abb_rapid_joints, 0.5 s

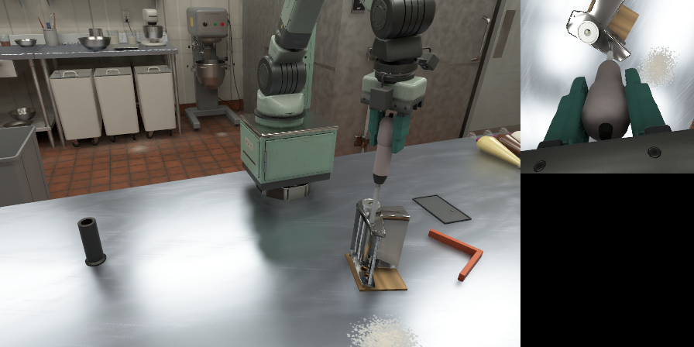R joints -2 26 -6 94 11 64 60, 482 -22 345, -5 13 -99, 93 35 0, 35. Camera 975 -466 579, -84 32 -44, 35 94 1
MoveAbsJ [-2.1,25.8,-6.3,93.7,11.1,64.2,60.4], vmax, fine, tool0;
g_MoveTo 35.1;

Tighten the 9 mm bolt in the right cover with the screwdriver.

MoveAbsJ [-2.2,26.0,-6.2,94.2,11.1,63.6,60.4], vmax, fine, tool0;
g_MoveTo 25.5;
